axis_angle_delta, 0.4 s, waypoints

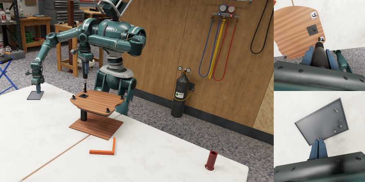R 466 -362 47, 0 0 -100, -88 -48 0, 2. L 450 99 333, 0 1 -100, -36 -93 -1, 35. Base. Camera 1405 1003 808, -80 -44 -41, -52 85 10

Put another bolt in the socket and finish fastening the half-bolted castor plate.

right position: 0.1 -0.1 0.5; rotation: 0.11 0.95 -0.30 0.1; gripper: 0.0
left position: 0.0 0.0 -0.3; rotation: -0.27 -0.96 0.05 0.1; gripper: 2.0
base: 0.0 0.0 0.0
